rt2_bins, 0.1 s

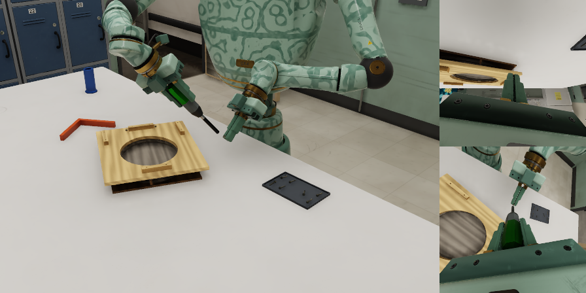R 479 -38 976, -46 44 -77, -2 86 51, 30. L 388 48 847, 65 -29 -70, 54 83 17, 2. Base. Camera 1433 482 1402, -81 -36 -46, -40 91 0

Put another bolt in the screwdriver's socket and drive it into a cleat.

0 127 129 126 128 128 128 219 128 128 128 128 128 128 254 128 128 128
